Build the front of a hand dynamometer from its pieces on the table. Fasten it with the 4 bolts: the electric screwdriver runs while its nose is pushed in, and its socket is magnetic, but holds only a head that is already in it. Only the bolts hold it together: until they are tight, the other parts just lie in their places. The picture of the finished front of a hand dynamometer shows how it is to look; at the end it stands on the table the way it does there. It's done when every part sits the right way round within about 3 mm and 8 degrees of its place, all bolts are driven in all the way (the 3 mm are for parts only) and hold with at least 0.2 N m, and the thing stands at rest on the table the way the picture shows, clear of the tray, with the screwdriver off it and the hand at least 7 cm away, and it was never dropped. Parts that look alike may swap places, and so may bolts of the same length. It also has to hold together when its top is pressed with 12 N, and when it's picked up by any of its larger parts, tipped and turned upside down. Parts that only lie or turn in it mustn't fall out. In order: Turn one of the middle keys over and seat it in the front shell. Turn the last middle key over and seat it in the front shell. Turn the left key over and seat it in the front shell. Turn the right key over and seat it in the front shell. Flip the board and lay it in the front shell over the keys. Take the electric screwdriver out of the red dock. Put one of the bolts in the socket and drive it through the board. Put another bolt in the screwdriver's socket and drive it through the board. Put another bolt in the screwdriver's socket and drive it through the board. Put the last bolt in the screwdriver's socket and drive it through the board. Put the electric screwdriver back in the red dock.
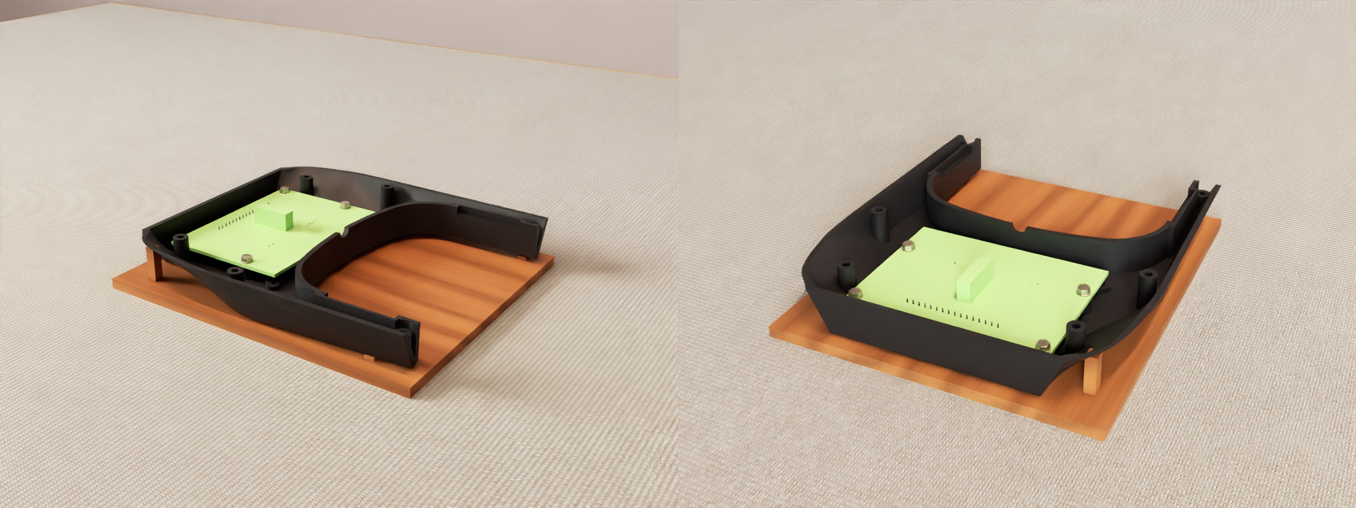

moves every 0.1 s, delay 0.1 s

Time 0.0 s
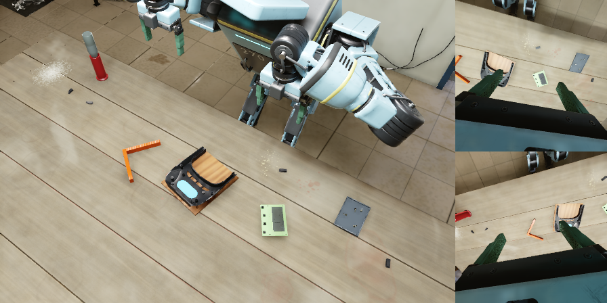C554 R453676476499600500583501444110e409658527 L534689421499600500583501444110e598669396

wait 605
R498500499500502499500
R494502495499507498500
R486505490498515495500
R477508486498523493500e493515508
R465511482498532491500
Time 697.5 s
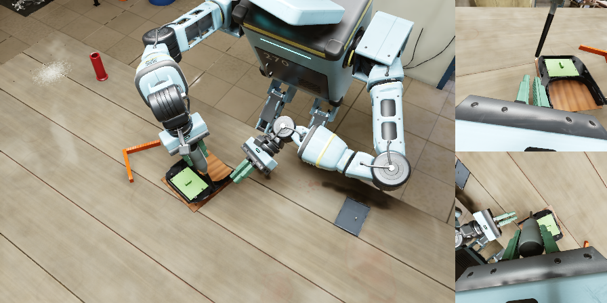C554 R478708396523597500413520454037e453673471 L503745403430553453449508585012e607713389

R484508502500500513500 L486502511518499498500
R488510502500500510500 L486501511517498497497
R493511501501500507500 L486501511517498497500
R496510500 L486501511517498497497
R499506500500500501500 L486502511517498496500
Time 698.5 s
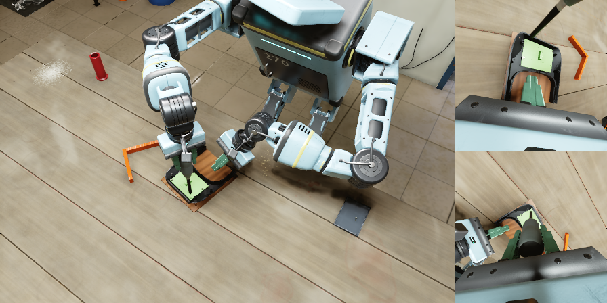C554 R470715397500600500411500454037e452673471 L488748416441580491439463570000e591712391

L489506510516496493500
L489508509515496493500
L490511509515496493500
L491513508514496493500
L494516506511496494500
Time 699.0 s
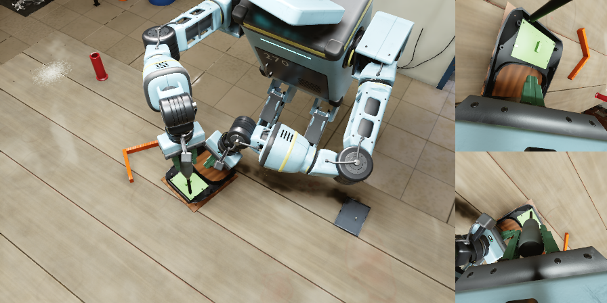C554 R470715397500600500411500454037e452673471 L481751421452587512429454553000e582713394

L495516504508497495500
L497515503505498496500
L498513503503499498500
L499510501
L500506500
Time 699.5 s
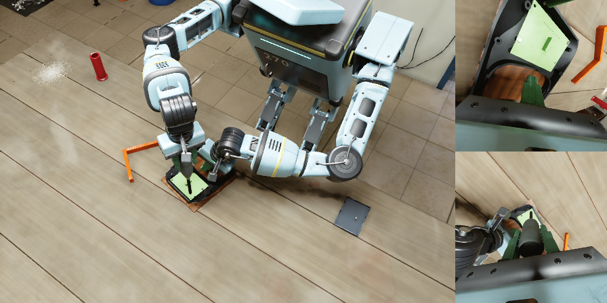C554 R470715397500600500411500454037e452673471 L479760423459589522422453542000e577717398

L500503500
hold
hold
hold
hold
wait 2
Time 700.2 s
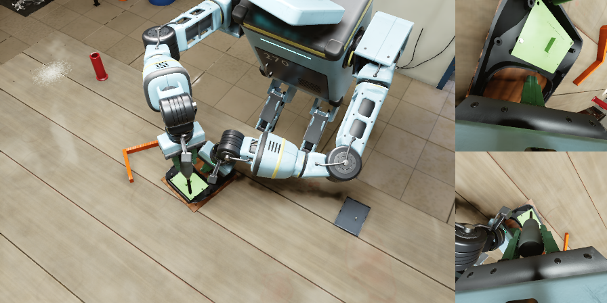C554 R470715397500600500411500454037e452673471 L479762423459588522422453542000e578718399

hold
hold
hold
hold
hold
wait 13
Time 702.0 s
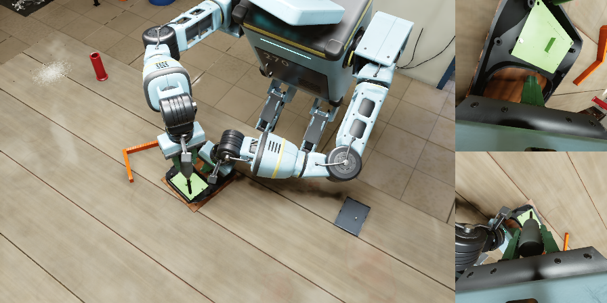C554 R470715397500600500411500454037e452673471 L479761423459588522422453542000e578718399

hold
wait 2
R500501500 L500501501
R500504499 L500502501
R500506499 L500503501
R500506500 L500503500
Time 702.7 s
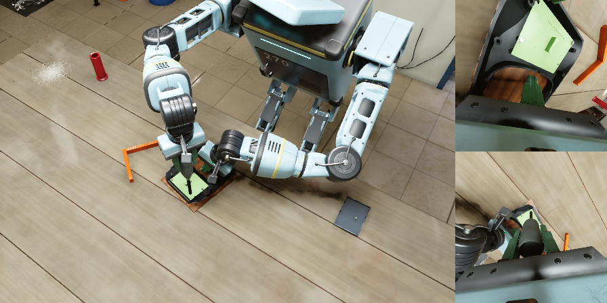C554 R470716397500600500411500454037e452674471 L479762424459588522422453542000e578718399

R500506500 L500504500
R500505500 L500504501
R501503500 L500504501
R501501500 L499503501
R500501500 L499504501
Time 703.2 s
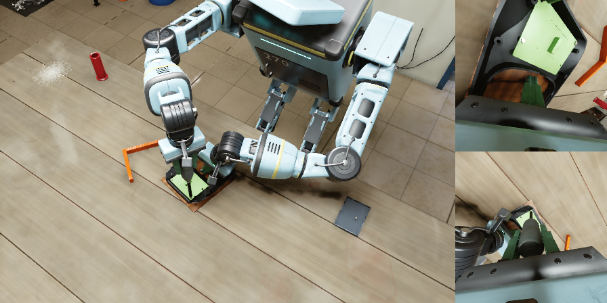C554 R470720396500600500411500454037e452676471 L479764424459588522422453542000e578719399

hold
hold
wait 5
R499500500
hold
R499500499
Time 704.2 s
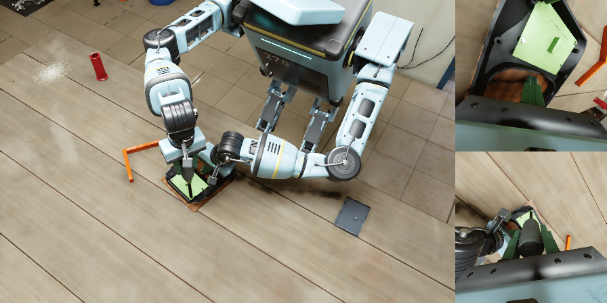C554 R470720396500600500411500454037e452676471 L479764424459588522422453542000e577719399

R499500499
R500501500
R500501501
R500501501
R499501501
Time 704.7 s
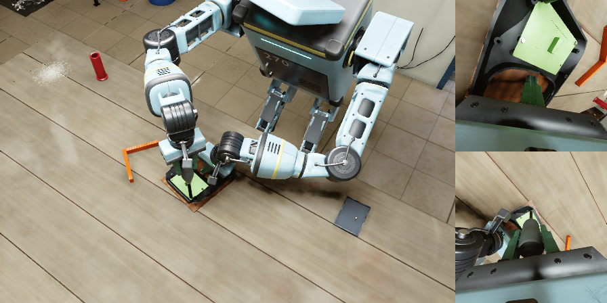C554 R470721396500600500411500454037e452676471 L479764424459588522422453542000e577719399

hold
R499500500
R499500499
R499501498
R500501499
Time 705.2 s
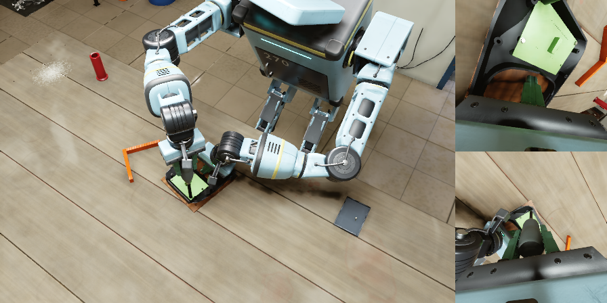C554 R470721396500600500411500454037e451677471 L479764424459588522422453542000e577719399

R500501500
R500500501
hold
hold
hold
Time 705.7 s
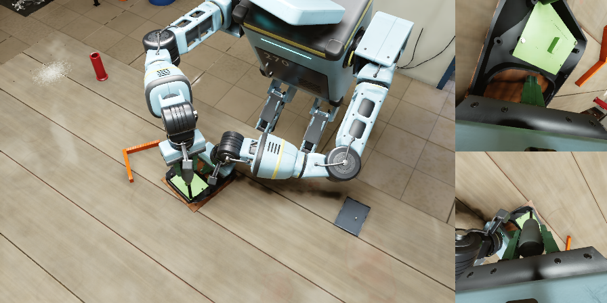C554 R470722396500600500411500454037e451677471 L479764424459588522422453542000e577719399

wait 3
R500501500
R500503500
R500505500
R500506500
hold
R500505500
R500506500
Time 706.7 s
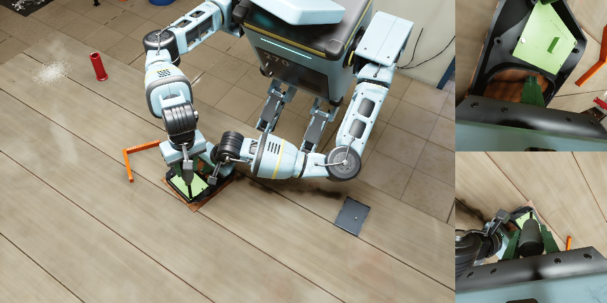C554 R470723396499600500411499454037e451677471 L479764424459588522422453542000e577719399

hold
R499506500
hold
R499506500
R500506500
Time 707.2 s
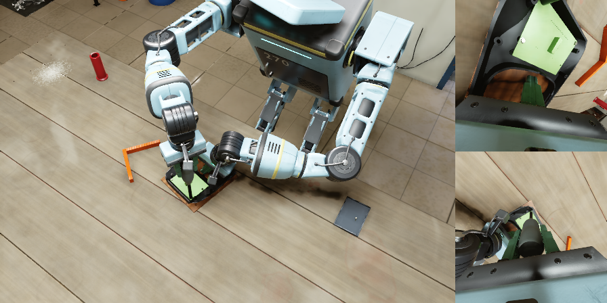C554 R470723396500600500411499454037e451677471 L479764424459588522422453542000e577719399

R500507500
hold
hold
hold
hold
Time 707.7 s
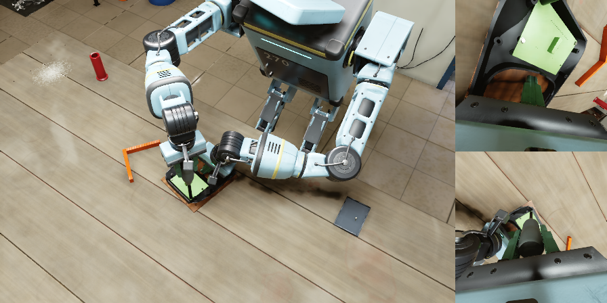C554 R470723397499600500411499454037e451678471 L479764424459588522422453542000e577719399

hold
R499507500
hold
hold
hold
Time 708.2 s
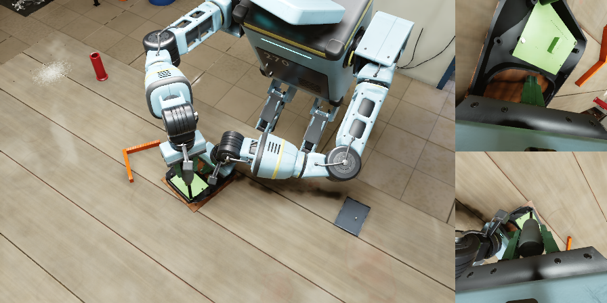C554 R470723397500600500411499454037e451678471 L479764424459588522422453542000e577719399

hold
R500507500
hold
hold
hold
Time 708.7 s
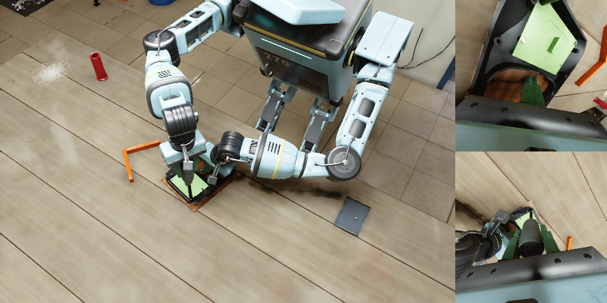C554 R470724397499600500411499454037e451678471 L479764424459588522422453542000e577719399

hold
R500507499
hold
R499507500
R499507500
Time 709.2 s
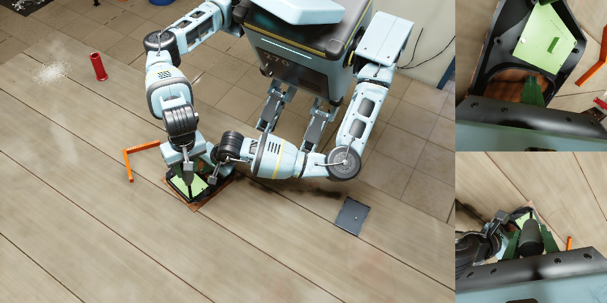C554 R470724396499600500411499454037e452678471 L479764424459588522422453542000e577719399

hold
hold
hold
hold
hold
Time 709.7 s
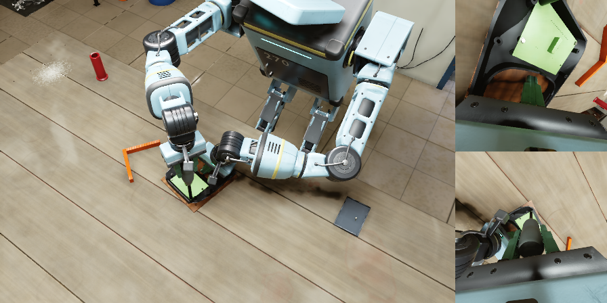C554 R470724396500600500412499453037e451678471 L479764424459588522422453542000e577719399

hold
hold
Re500509500
hold
hold
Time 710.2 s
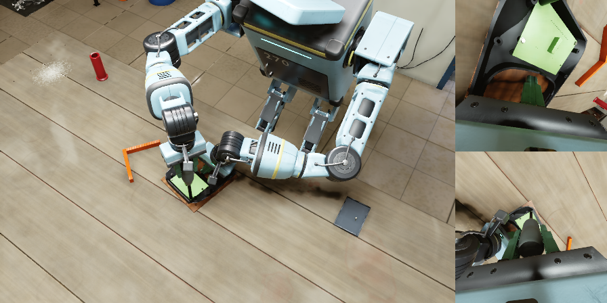C554 R470724396500600500411499454037e451679471 L479764424459588522422453542000e577719399

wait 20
R500505500
R500504499
R500501499
R500498499
R500494500
R500490500
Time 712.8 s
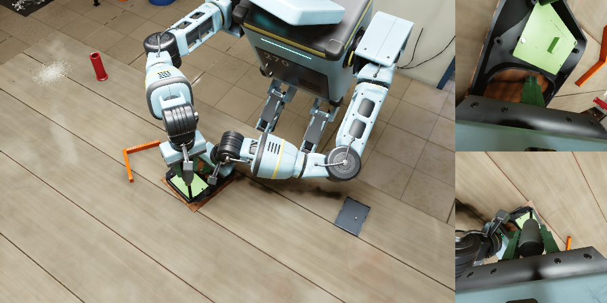C554 R470723396499600500411500454037e452679471 L479764424459588522422453542000e577719399

R500481500
R500476500 L500502500
R500476500 L501498500
R500476500 L503492499
R501478500 L505486498500499500500e504491493
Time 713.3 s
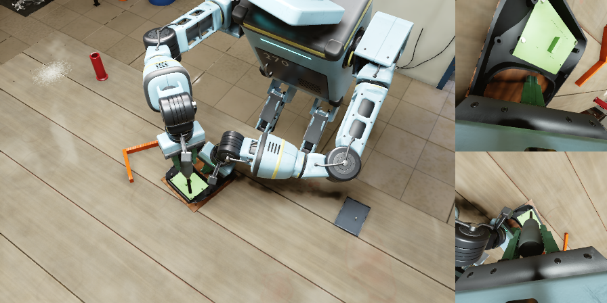C554 R470713396500600500411500454037e453674471 L479763424459588522422453542000e578719399

R501483500 L509484497501497499500
R500489500 L512483495502494497500
R500494500 L515484494504491496500
L517487493505488495500
L519488492505486495500
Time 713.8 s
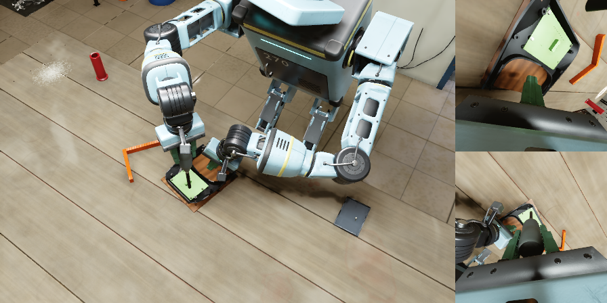C554 R470706396500600500411500454037e454670470 L485754421460589521416455531000e581715395

L520488492505484494500
L521488492506484494500
L521489492506484494500
L521491492505483494500
L521491492505483494500
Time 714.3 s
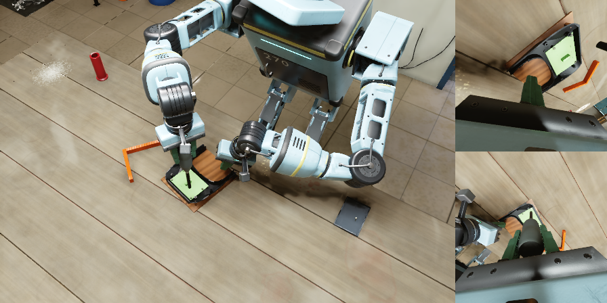C554 R470706396500600500411500454037e454670470 L496748417464591519407463500000e590713392

L521492492505483494514
L521493492505484494508
L521495492505484494507
L523497491505483494500
L524498491504483494504
